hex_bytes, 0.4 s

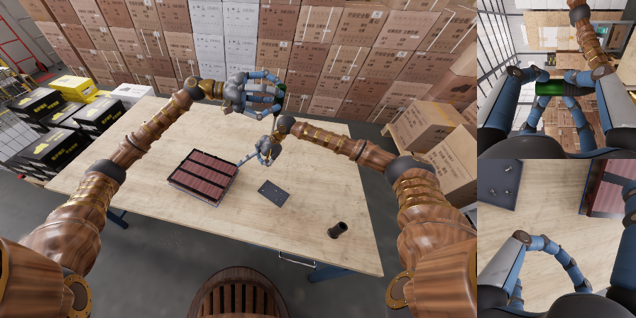R 114 732 603, -31 94 11, -42 -24 87, 0, tips 0 -7 162, 134 0 166, 0 8 162, -135 0 167. L 129 308 522, 98 1 -18, -13 70 -70, 42, tips 0 33 177, 32 1 177, -1 -29 177, -30 -1 177. Base. Head 0 50. Camera 835, 0 77 64, 100 0 0

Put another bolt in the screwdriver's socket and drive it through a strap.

8A672E5784AAC04AF8FF78008008008008008008008008008008008007FF7FD80E800800800DC080080080080080080080080080080A8057F0800800800800800
